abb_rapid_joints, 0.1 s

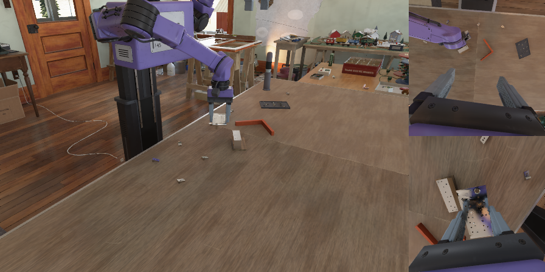R joints 101 18 58 103 -66 -71 -26, 426 -30 94, 0 -1 -100, -80 -60 0, 53. L joints 154 11 43 77 10 -108 73, 490 87 490, 0 0 -100, 0 100 0, 94. Torso joints 772. Base. Camera 1032 -851 524, -57 69 -45, 77 64 0
T_ROB_R: MoveAbsJ [101.4,17.9,57.9,103.4,-65.6,-71.1,-25.6], vmax, fine, tool0;
T_ROB_R: g_MoveTo 52.7;
T_ROB_L: MoveAbsJ [153.8,10.8,42.9,77.4,9.6,-108.5,72.5], vmax, fine, tool0;
T_ROB_L: g_MoveTo 94.0;
Set_torso [771.6];
Set_base [0.0,0.0,0.0];

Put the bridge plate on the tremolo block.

T_ROB_R: MoveAbsJ [100.4,16.5,58.1,102.5,-66.5,-70.3,-26.5], vmax, fine, tool0;
T_ROB_R: g_MoveTo 42.5;
T_ROB_L: MoveAbsJ [153.9,10.9,42.9,77.4,9.6,-108.5,72.5], vmax, fine, tool0;
Set_base [0.2,0.0,0.0];
